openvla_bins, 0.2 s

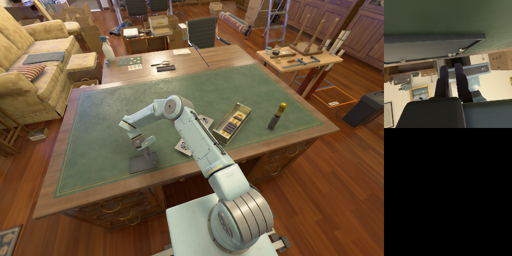R -230 153 816, 46 88 12, 79 -47 40, 12. Base. Camera 1522, 0 -65 -76

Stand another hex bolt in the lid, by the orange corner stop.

131 133 129 128 131 132 53 128 128 128
